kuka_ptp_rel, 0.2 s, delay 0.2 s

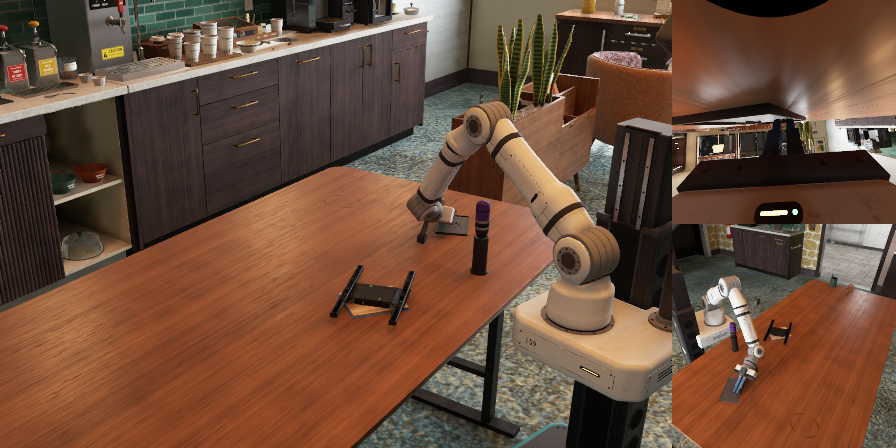R joints 95 50 98 -95 51 -38, -168 -632 18, -81 -33 -49, 38 -93 -1, 6. Torso joints 380. Base. Camera 1498 866 930, -59 -71 -39, -77 64 0

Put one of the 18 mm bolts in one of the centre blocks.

PTP_REL {A1 -0.13, A2 -0.82, A3 0.06, A4 0.71, A5 0.01, A6 -0.96}
GRIP(0.1)
